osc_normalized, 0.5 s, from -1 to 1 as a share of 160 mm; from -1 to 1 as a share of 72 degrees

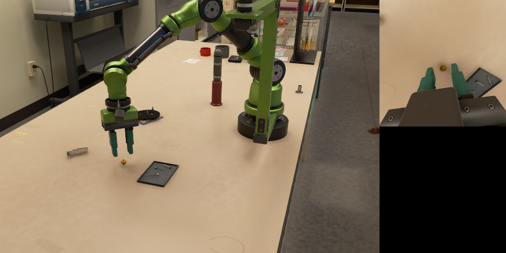R 340 366 44, -5 6 -100, -74 -67 -1, 34. Camera -181 1260 576, 30 -86 -41, -94 -33 0

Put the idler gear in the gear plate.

[0.004, 0.021, -0.022, -0.041, -0.046, 0.279, 0.28]
